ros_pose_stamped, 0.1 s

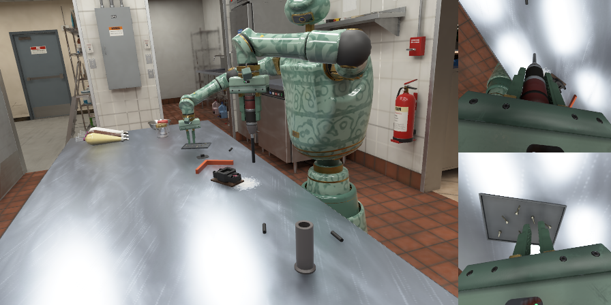R 508 -536 31, 0 0 -100, 100 -6 0, 14. L 447 286 288, 1 1 -100, 81 -59 0, 34. Base. Camera 785 1241 480, -25 -93 -28, -96 28 -8
right_pose: {position: {x: 0.5085, y: -0.5359, z: 0.0308}, orientation: {x: -0.729, y: -0.685, z: 0.002, w: 0.001}}
right_gripper: {position: 0.0145}
left_pose: {position: {x: 0.4470, y: 0.2858, z: 0.2884}, orientation: {x: -0.892, y: -0.452, z: -0.005, w: 0.002}}
left_gripper: {position: 0.0336}
base: {forward: 0.0000, left: 0.0000, turn_left: 0.000}

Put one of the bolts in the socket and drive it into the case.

right_pose: {position: {x: 0.5085, y: -0.5358, z: 0.0307}, orientation: {x: -0.729, y: -0.685, z: 0.002, w: 0.001}}
left_pose: {position: {x: 0.4437, y: 0.2301, z: 0.2888}, orientation: {x: -0.878, y: -0.479, z: -0.002, w: 0.002}}
left_gripper: {position: 0.0236}
